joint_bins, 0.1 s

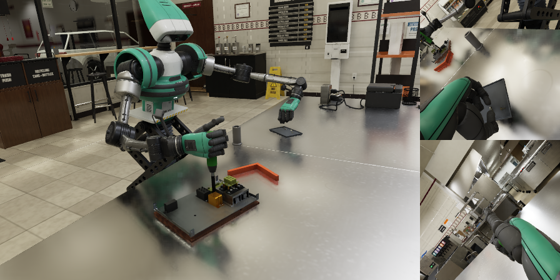R joints 21 36 17 79 118 -44 5, 615 -410 214, 49 87 6, 86 -50 11, 0, tips 66 95 80, 22 45 77, 5 43 76, -11 41 74, -29 45 75. L joints 76 41 -67 44 108 -95 -110, 555 326 30, 0 0 -100, 33 94 0, 3, tips 17 -34 107, 18 -61 108, 7 -43 75, -10 -41 66, -21 -39 60. Torso joints 209. Base. Camera 1034 -1159 484, -51 80 -32, 85 52 -6

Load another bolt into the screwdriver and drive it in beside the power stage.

128 128 128 128 128 128 128 0 128 128 128 128 128 128 128 128 128 128 128 128 128 128 128 128 128 128 128 128 128 128 8 128 128 128 128 128 128 128 128 128 128 128 128 128 128 128 128 128 128 128
